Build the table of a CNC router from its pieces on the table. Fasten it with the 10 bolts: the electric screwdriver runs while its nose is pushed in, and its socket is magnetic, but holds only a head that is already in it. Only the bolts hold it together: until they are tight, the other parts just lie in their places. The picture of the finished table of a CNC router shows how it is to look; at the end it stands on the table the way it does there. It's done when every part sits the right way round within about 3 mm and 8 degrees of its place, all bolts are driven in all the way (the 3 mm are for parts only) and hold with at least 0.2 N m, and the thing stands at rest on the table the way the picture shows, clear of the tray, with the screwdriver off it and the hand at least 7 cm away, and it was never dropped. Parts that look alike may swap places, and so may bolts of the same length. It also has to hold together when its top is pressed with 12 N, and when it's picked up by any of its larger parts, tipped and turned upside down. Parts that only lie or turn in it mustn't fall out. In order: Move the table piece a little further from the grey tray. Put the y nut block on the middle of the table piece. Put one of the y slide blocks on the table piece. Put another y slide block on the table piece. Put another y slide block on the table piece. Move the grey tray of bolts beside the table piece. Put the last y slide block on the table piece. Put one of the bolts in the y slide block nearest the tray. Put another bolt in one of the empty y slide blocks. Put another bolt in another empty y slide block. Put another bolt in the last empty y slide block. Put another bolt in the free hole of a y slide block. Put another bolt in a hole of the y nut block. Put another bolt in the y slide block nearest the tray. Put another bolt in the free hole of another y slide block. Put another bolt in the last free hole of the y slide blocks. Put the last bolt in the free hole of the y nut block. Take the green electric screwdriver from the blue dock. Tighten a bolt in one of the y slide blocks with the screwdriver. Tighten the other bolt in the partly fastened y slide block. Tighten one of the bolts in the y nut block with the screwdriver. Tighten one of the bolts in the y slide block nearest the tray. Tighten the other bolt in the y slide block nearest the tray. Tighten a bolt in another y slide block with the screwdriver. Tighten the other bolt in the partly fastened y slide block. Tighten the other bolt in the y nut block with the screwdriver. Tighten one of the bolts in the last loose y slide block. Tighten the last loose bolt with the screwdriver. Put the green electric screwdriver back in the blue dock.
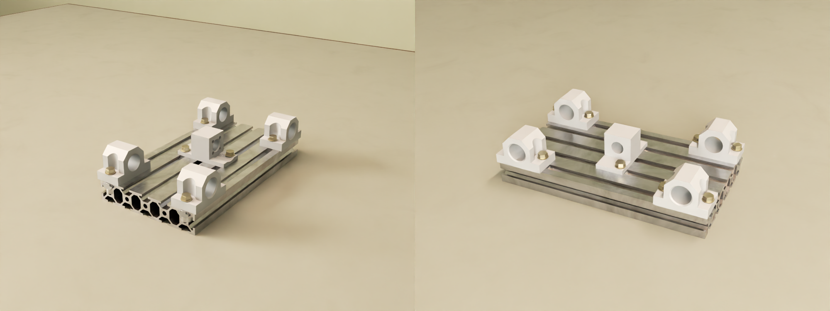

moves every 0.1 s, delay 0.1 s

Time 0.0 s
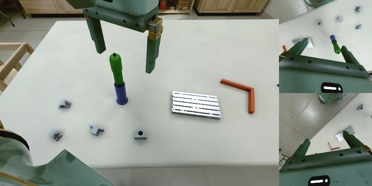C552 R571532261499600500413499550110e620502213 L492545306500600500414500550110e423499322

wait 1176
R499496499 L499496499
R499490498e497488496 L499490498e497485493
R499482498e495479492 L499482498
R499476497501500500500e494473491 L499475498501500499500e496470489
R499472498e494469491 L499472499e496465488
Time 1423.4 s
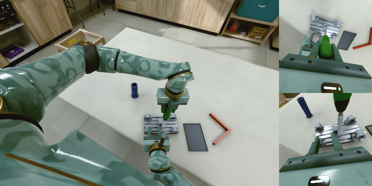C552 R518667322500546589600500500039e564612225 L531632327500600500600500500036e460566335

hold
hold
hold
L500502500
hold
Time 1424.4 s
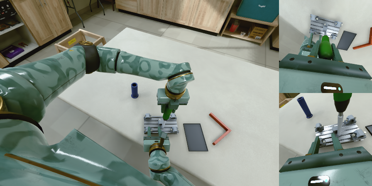C552 R518667322500546589600500500039e564612225 L531632327499600501600501500036e460566335

hold
hold
hold
hold
hold
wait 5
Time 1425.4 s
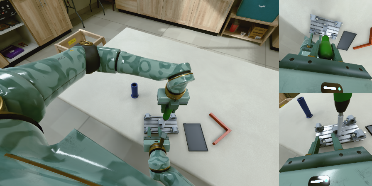C552 R518667322500546589600500500039e564612225 L531632327499600500600501500036e460566335

hold
hold
hold
L500502500
L500503500
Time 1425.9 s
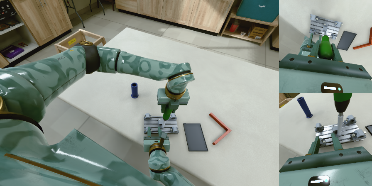C552 R518667322500546589600500500039e564612225 L531632327499600500600501500036e460566335

hold
hold
L500503500
hold
hold
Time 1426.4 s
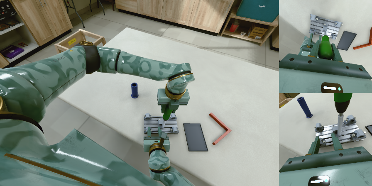C552 R518667322501546589600500500039e564612225 L532632327499600500600501500036e460567335

L499503500
hold
L500503500
L500503500
hold
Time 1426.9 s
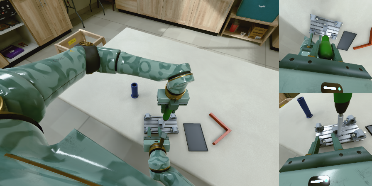C552 R518667322501546589600500500039e564612225 L532632327499600501600501500036e460567335

hold
L500503500
L500504500
hold
hold
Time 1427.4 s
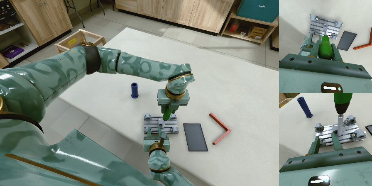C552 R518667322500546589600500500039e564612225 L532633327499600501600501500036e460567335

hold
hold
hold
hold
L499503500
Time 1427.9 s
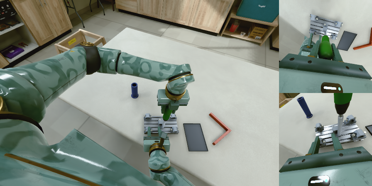C552 R518667322500546589600500500039e564612225 L532633327499600501600501500036e460567335

hold
hold
L500503500
L500504500
hold
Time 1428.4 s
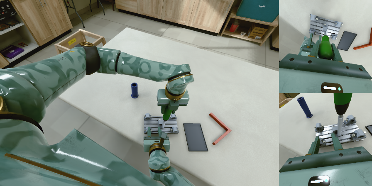C552 R518667322500546589600500500039e564612225 L531633327499600501600501500036e460567335

hold
hold
hold
hold
hold
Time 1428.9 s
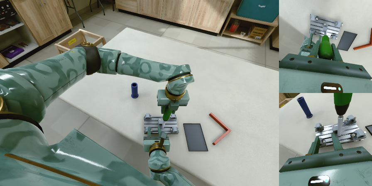C552 R518667322500546589600500500039e564612225 L532633327499600501600501500036e460567335

L499503500
hold
L500504500
hold
hold
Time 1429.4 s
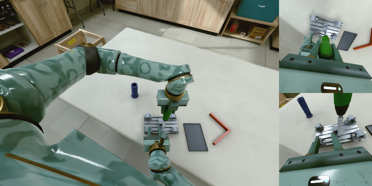C552 R518667322500546589600500500039e564612225 L531634327499600501600501500036e460567335

hold
hold
hold
hold
hold
